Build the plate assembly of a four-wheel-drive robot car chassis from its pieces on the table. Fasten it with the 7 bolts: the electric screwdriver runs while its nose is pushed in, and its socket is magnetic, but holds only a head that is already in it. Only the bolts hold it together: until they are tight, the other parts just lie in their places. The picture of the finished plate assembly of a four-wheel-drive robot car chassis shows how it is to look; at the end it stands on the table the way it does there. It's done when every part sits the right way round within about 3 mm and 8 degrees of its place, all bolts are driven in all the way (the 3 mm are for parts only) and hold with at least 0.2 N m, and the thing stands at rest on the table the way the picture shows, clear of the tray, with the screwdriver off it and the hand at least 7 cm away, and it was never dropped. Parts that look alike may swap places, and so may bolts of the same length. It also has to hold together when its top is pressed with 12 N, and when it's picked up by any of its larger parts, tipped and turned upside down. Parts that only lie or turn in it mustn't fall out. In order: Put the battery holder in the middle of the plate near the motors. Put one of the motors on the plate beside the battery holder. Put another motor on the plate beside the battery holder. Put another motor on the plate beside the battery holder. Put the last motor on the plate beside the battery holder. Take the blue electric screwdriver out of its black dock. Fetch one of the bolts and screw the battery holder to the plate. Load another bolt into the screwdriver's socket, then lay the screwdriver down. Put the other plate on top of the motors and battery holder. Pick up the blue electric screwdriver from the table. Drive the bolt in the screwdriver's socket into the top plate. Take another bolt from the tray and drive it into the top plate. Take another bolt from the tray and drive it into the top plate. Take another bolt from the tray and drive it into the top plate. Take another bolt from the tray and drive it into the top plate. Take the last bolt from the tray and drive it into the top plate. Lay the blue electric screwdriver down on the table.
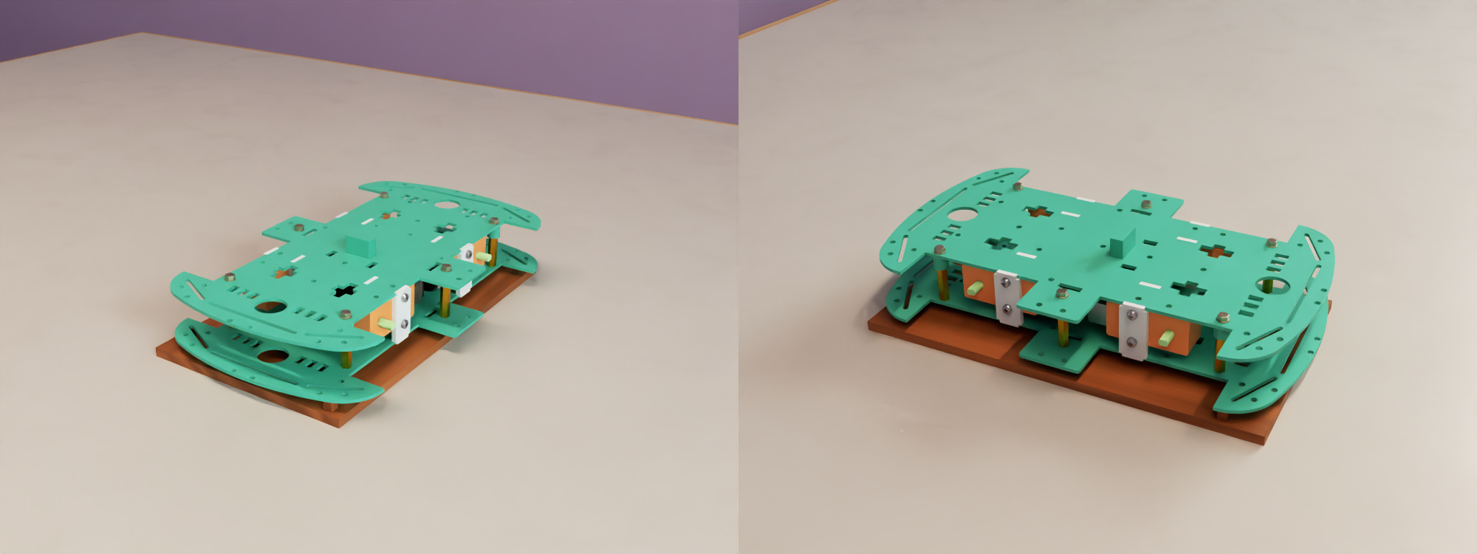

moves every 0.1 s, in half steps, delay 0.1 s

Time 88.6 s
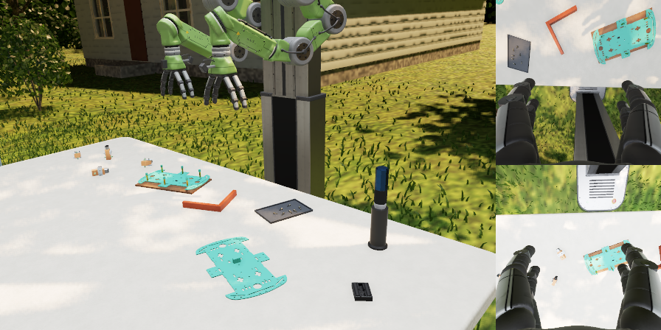C519 R427564660498600498570500428126t518426647i518574647m482574647r482426647e481529704 L476563589501600503431498572126t518574647i518426647m482426647r482574647e539527625

R501500501 L501500501
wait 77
B501502500
B503508500
R501498499 B507517500
L503500494 B511526500
B514535500
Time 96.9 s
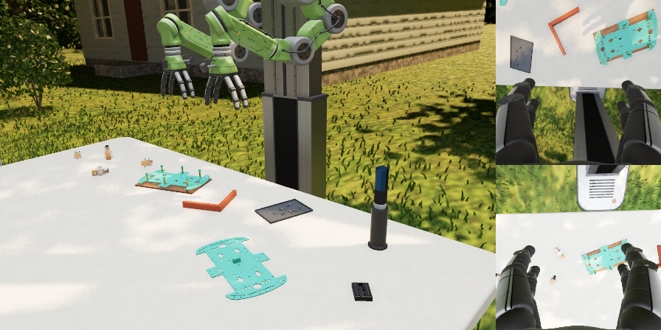C519 R428564657498600498570500428126t518426647i518574647m482574647r482426647e483529701 L477562586501600503431499572126t518574647i518426647m482426647r482574647e540527621

B517543500
B520550500
B522555500
B524559500
B526563500
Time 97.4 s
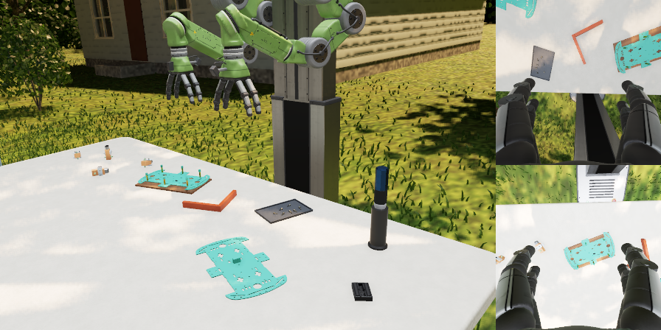C519 R439564632498600498570500428126t518426647i518574647m482574647r482426647e492529678 L487563560501600503431498572126t518574647i518426647m482426647r482574647e550526599

B527566500
B527567500
B527568500
B527567500
B526564500
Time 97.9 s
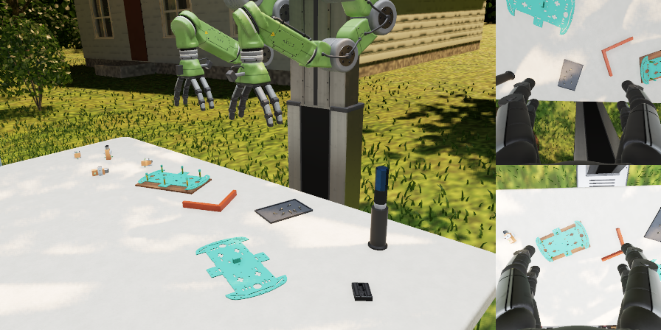C519 R453564598498600499570500428126t518426647i518574647m482574647r482426647e506529645 L501563526501600504431498572126t518574647i518426647m482426647r482574647e563526566

B525561499
B523556499
B520551500
B517544500
B515536500
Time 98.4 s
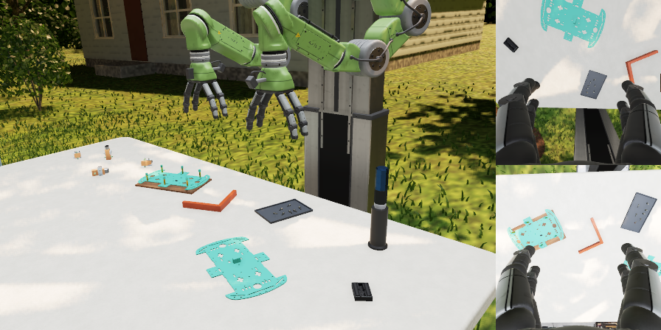C519 R465564568498600499570500428126t518426647i518574647m482574647r482426647e518529615 L513563497501600504431498572126t518574647i518426647m482426647r482574647e576526535

B512528500
B508520500
B504511500
hold
hold
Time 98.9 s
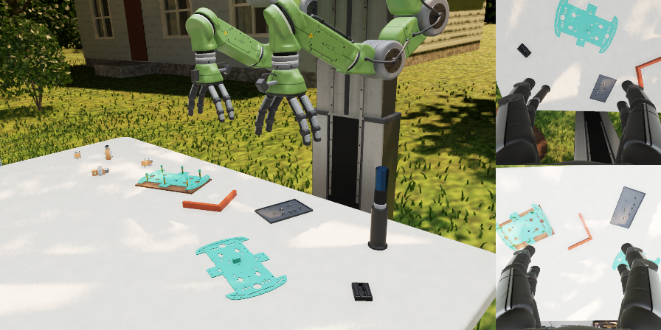C519 R469564557498600499569501428126t518426647i518574647m482574647r482426647e524529601 L518563485501600504431498573126t518574647i518426647m482426647r482574647e581526522

hold
hold
hold
hold
hold
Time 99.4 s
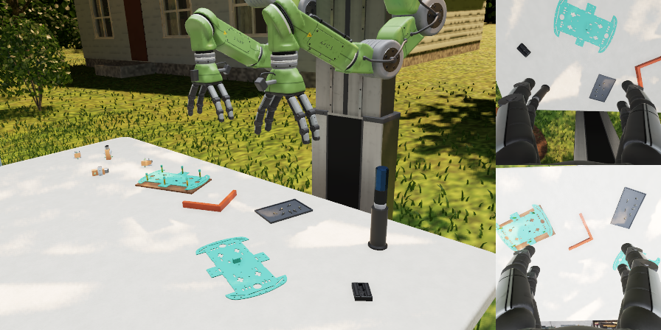C519 R469564558498600498570500428126t518426647i518574647m482574647r482426647e523529601 L518563487501600503431498573126t518574647i518426647m482426647r482574647e581526522

hold
hold
hold
hold
hold
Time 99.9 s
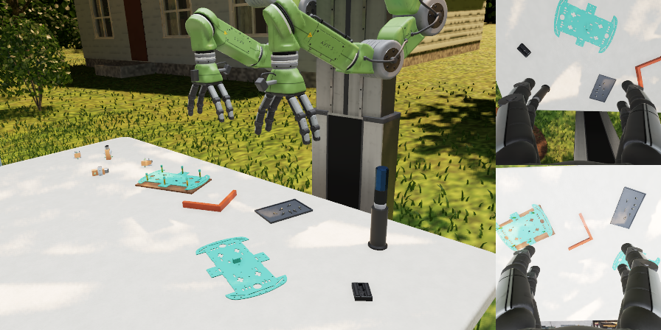C519 R469564558498600498570500428126t518426647i518574647m482574647r482426647e524529601 L518563486501600503431498573126t518574647i518426647m482426647r482574647e581526522

hold
hold
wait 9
R501502501 L501502501
R501514501 L501514501
R500524500 L501526501
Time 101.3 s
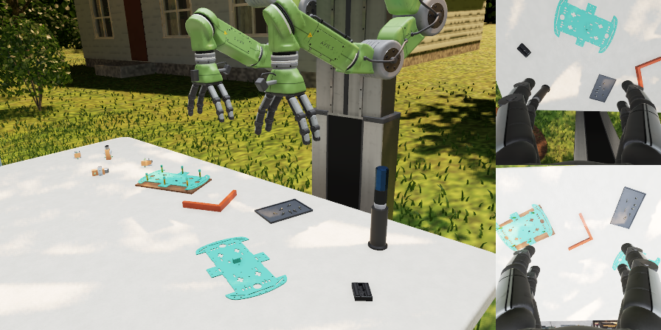C519 R469564558498600499570500428126t518426647i518574647m482574647r482426647e524529601 L518563486501600504431498572126t518574647i518426647m482426647r482574647e581527522

R501528499 L500528500
R500518500 L500518500e499522499
R501506501
hold
hold
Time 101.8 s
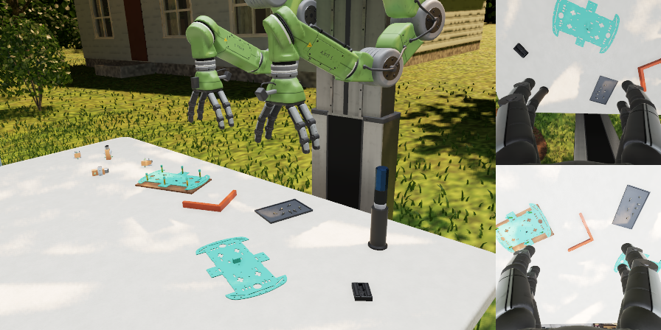C519 R469569558498600498569500428126t518426647i518574647m482574647r482426647e524533601 L517568486501600504431498572126t518574647i518426647m482426647r482574647e581532522

hold
hold
hold
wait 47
R497500500501500501500 L503498497t500499501i500502501m500502501r500498501
R485498495504496507500 L504498483493494501500t500499500i500501500m500501500r500499500
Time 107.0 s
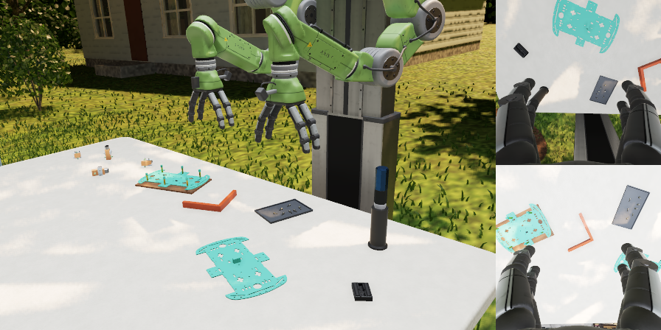C519 R469569558498600498569500428126t518426647i518574647m482574647r482426647e524533601 L518568486501600503431498573126t518574647i518426647m482426647r482574647e581531522

R468498489510492517500 L506500465484488501500t500497500i500503500m500503500r500497500
R444500478517484531500 L510500437472478499500t500497501i500505502m500505502r500495502e496514498
R424502467522480542500 L511500411462472497500t500489503i500517504m500517504r500483504
R410500457526478549500 L508500396455466498500t500478504i500533505m500533505r500467505
R404496454527478554500 L505498390452466498500t500478503i500533503m500533503r500467503
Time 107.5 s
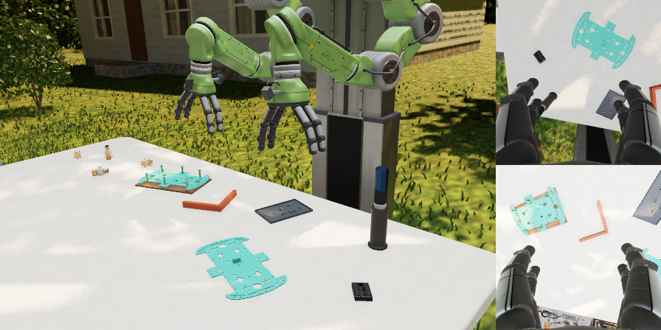C519 R457570554479597508574522436126t518426647i518574647m482574647r482426647e517538597 L520568474502599486422510562119t518568648i518434649m482434649r482566649e580534521

R400496456529478555500e472530463 L508502387449466495500t500475500i500537497m500537497r500463497
R397496458529480555500 L510504386448466493500t500483498i500524495m500524495r500476495e471528483
R395496465529484555500e479530468 L508506390447468492500t500488496i500514494m500514494r500486494
R397496470529484555500 L504506391445472490500t500519496i500467497m500467497r500533497e467524479
R397498467530478557500e487524480 L501510391445478487500t500524497i500461499m500461499r500539499
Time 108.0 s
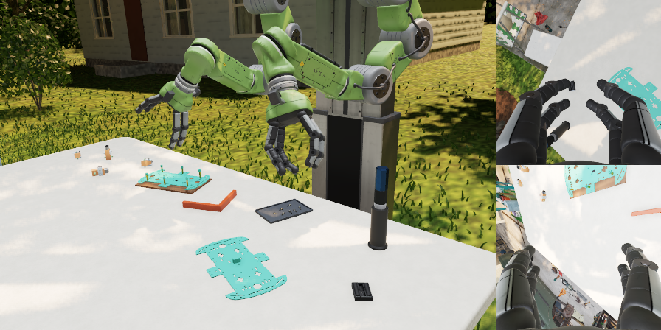C519 R430569544436573523562567460126t518426647i518574647m482574647r482426647e509545587 L522568443517585450410534527038t518534649i518480647m482480647r482520647e573542517

R402502457531470555500 L495516391444484486500t500508498i500479499m500479499r500521499e463522474
R416508441533460551500e493520490 L482522394440492487500t500501500i500492499m500492499r500508499
R434514427532452547500 L469530404438506489500e473524482
R455516411526444541500e500514500 L449534420439522493500t500502500
R472518401521440535500 L432542443442538499500t500498500i500502500m500502500r500498500e494524497
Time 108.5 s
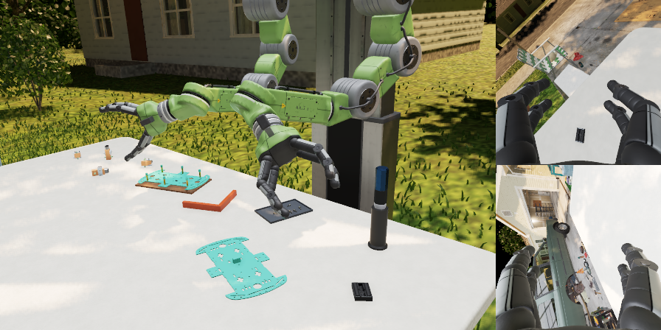C519 R404569531406531516531595496126t518426647i518574647m482574647r482426647e506552582 L520572414533549419413550495088t518552647i518448647m482448647r482552647e563548510

R492518396517436528500 L415544469453550508500
R502516395515434522500e502510509 L406546491465560515500t500496500i500502500m500502500r500498500e514520509
R506522403516426515500 L403546507478566523500t500496500i500504500m500504500r500496500
R506526414515424508500 L413544517489566526500i500506500m500506500r500494500e529518511
R508526444516436499500 L445538517502552523500t500487499i500522498m500522498r500478498
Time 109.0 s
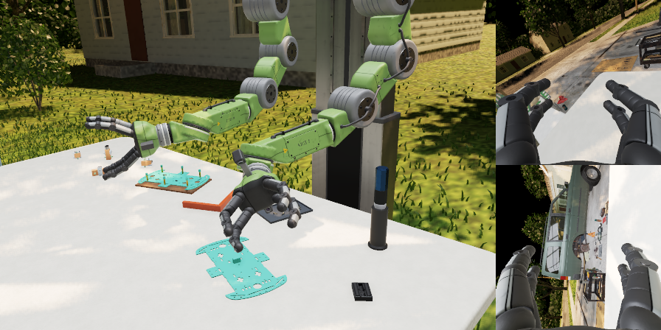C519 R400572503406510466503598521126t518426647i518574647m482574647r482426647e505554582 L497581406493516402411543513082t518548647i518450647m482450647r482550647e564554510

R508516471514454495500 L478530512510538517500t500474496i500538493m500538493r500462493
R509512486514462495500 L495526507515530516500t500468493i500543487m500543487r500457487
R508508490513464496500 L498522504515526516500t500509500i500485501m500485501r500515501
R506508489513466496500 L497522503513524515500t500521503
R510510493516468494500 L504524504516522515500t500510498i500486490m500486490r500514490
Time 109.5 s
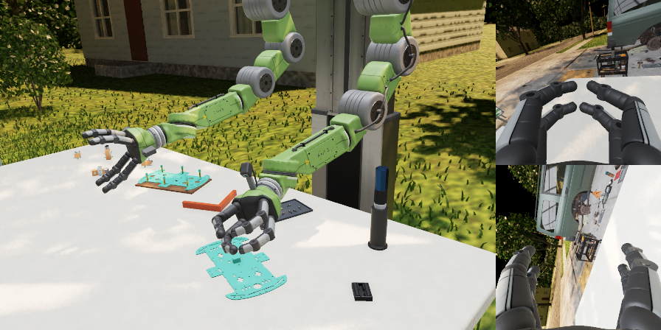C519 R401577491429518432493594533126t518426647i518574647m482574647r482426647e502544583 L488589409459518411414525545020t518523643i518487641m482487641r482513641e571557513

R517512501520470490500e463390483 L515526505522520512500t500494489i500499486m500499486r500501486
R524512508526470487500e472410490 L525526507525516510500t500498492i500496496m500496496r500504496e518478505
R528510510529472487500e482438498 L529526508527514508500t500507501i500489507m500489507r500511507e513466502
R529516514530474486500 L529526508527514508500
R529514514530474486500e494484503 L534526507528512507500t500501499i500500499m500500499r500500499
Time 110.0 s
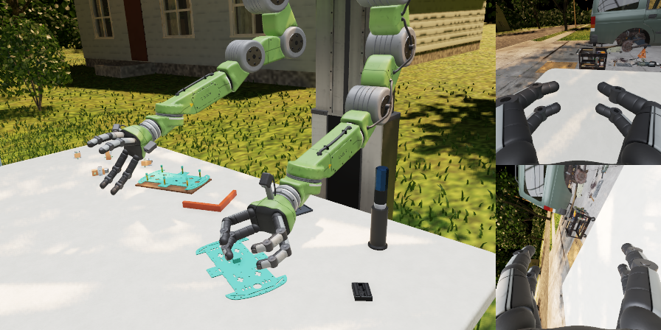C519 R406580490451537421489587547126t518426647i518574647m482574647r482426647e496524580 L491597410443529423421506561058t518536639i518463638m482463639r482538638e575553514

R537518523539474486500e507508510 L542530513532506503500
R542524535546478485500e512512510 L550530519537500499500
R545522540549480485500e508504503 L554528524538498498500t500499497i500501498m500501498r500499498e491402473
R542518540549482488500e503502497 L554528527536496495500t500497498i500502500m500502500r500498500e499432484
R539516540549486491500e503502494 L550526528531494493500t500494500i500510499m500510499r500490499e507462502
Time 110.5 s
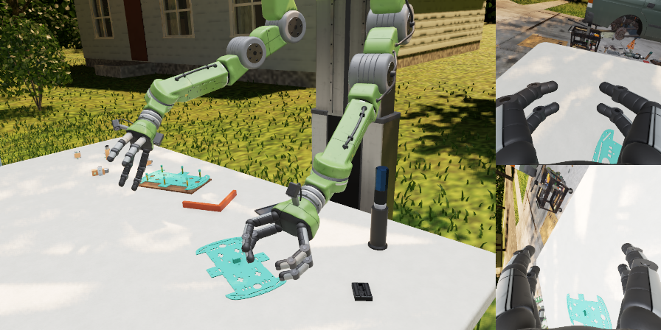C519 R416586496473567431486568572126t518426647i518574647m482574647r482426647e497522582 L502604414439547437424486563058t518537638i518463637m482463637r482537637e574532509

R539512540547488492500e500500492 L547522525529492490500t500488498i500519495m500518495r500481495e511478509
R536510537544490492500e499498490 L546520521526490490500t500486496i500521492m500521492r500478492e509484510
R524506527530494494500 L533514513517492492500t500491496i500513494m500513494r500487494e508498509
R511502509 Lt500508498i500488498m500488498r500513498e508514512
Re497498497 Lt500513500i500481503m500482503r500519503e508528515
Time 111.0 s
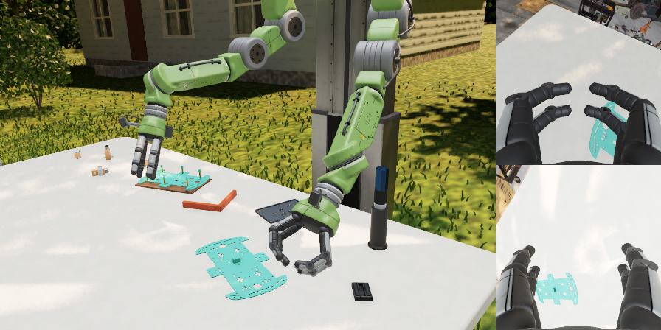C519 R424590506482589459481538590126t518426647i518574647m482574647r482426647e498523581 L513611420446565447419477554021t518522633i518484631m482484631r482515631e577526511

Lt500510501e510532517
Lt500504501e510534517
Re499496499 Lm500497501e510538517
Le510538517
R501496501e497490497 Le508538515
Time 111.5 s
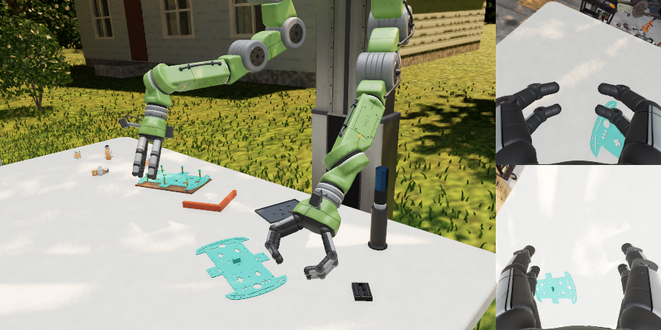C519 R425591506483590459481537591126t518426647i518574647m482574647r482426647e498524581 L514612420447566447418477553053t518534634i518466634m482466634r482534634e579535516

R503500503 Lt500499499i500501499m500501499r500499499e508540515
R519504521521496500500 L528508515513492494500t500498498i500502500m500501500r500498500e512522519
R542516546551492497500e501510483 L566524534531480483500t500495498i500506499m500506499r500494499
R539510543551492497500 L566520531528480483500t500493498i500510498m500510498r500490498e509488516
R522506524528496499500 L536512516t500491497i500514496m500514496r500487496e505506509
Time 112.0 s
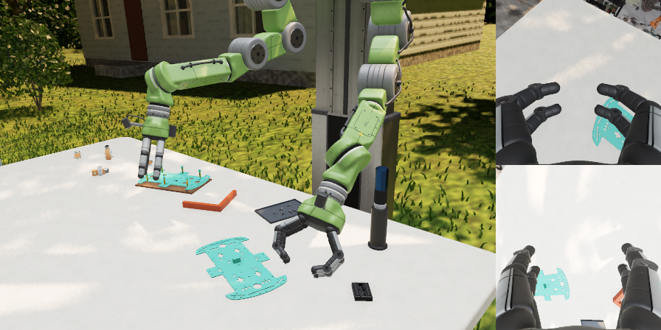C519 R428592511485595473479523595126t518426647i518574647m482574647r482426647e498524579 L520613423453573450414477546048t518532632i518468633m482468633r482532633e582540521

Lt500503500i500497498m500497498r500503498e501518504
R505500509508498500500 L519508509509492492500t500504500i500494499m500494499r500506499
R512502519518498499500e499506493 L555520528521478481500e505502509
R515502522521498500500 L583530541530468473500i500498500r500502500e506504513
R497502494493500501500 L504502504500500500500
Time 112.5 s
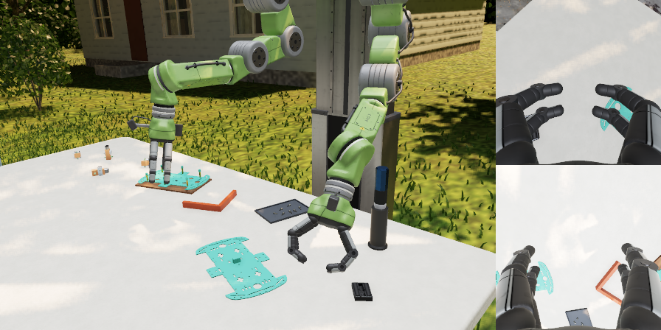C519 R432593516485598490476506597126t518426647i518574647m482574647r482426647e498525577 L525616425461579453410478538044t518530631i518470630m482470631r482529630e583541522

hold
R495502494
L504502504
hold
hold
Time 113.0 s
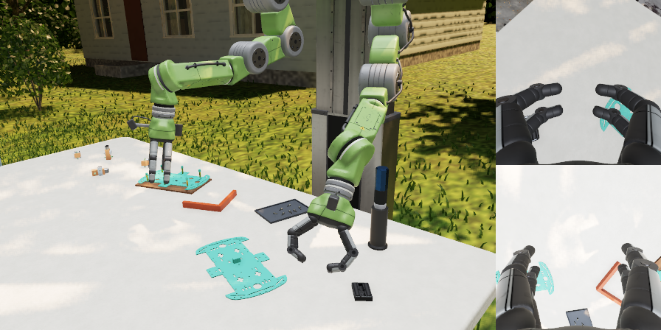C519 R431593515485598487476509597126t518426647i518574647m482574647r482426647e498526578 L526616425461579453410478538044t518530631i518470630m482470631r482530630e583541522

R501500501
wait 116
L501502501
L500502497 B497498500
L498500489 B494497500
L497498484 B492495500
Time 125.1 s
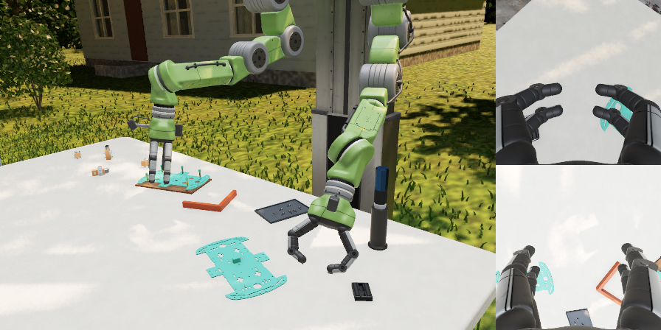C519 R431593515485598487476509597126t518426647i518574647m482574647r482426647e498526578 L526616425461579454410478538044t518530631i518470630m482470631r482530630e583542522

L497494481 B490494500
L495496477 B488493500
L493496474 B487493500
L491498473 B487492500
L493498471 B487492500
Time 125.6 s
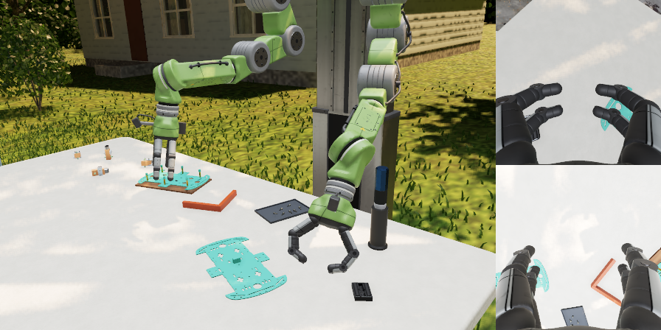C519 R433593520485598487476509597126t518426647i518574647m482574647r482426647e500526584 L526616425461579454410478538044t518530631i518470630m482470631r482530630e582542523

L493500474 B488493500
L494500478 B489494500
L497498481 B491494500
L498498486 B494496500
L499498493 B496498500
